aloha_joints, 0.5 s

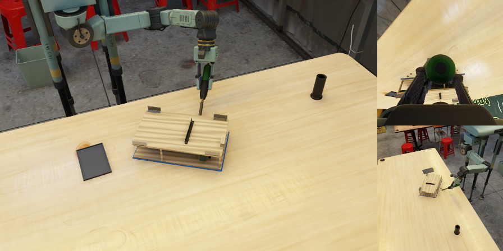R joints -104 82 70 94 82 91 45, 587 421 846, 37 -18 -91, 56 82 7, 30. Torso joints 569. Base. Camera 1669 -11 1713, -69 23 -68, 34 94 -3
[-1.813, 1.437, 1.226, 1.637, 1.434, 1.581, 0.788, 0.25, 0.569, 0.000, 0.000, 0.000]

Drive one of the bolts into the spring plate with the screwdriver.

[-1.809, 1.447, 1.224, 1.637, 1.432, 1.586, 0.779, 0.01, 0.569, 0.000, 0.000, 0.000]
